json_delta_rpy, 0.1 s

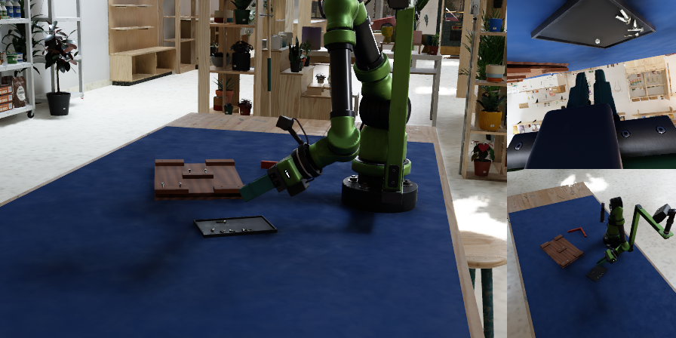R 250 252 71, 84 -9 -53, 10 99 0, 11. Camera -34 1545 434, 20 -95 -23, -98 -21 2

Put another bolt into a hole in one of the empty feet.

{"arm": {"position": {"x": -2.3, "y": 1.6, "z": -8.8}, "rotation": {"roll": -0.1, "pitch": -0.6, "yaw": 1.6}}}
